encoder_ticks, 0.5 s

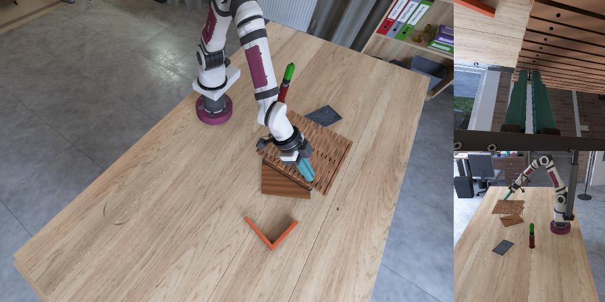R joints 30 24 110 57 30 -100, 478 -162 189, 63 9 -77, -14 99 1, 6. Camera 410 -489 725, -28 41 -87, 82 57 0
2386,2327,3301,2692,2389,913,6

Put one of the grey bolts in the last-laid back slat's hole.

2386,2330,3302,2700,2387,906,0
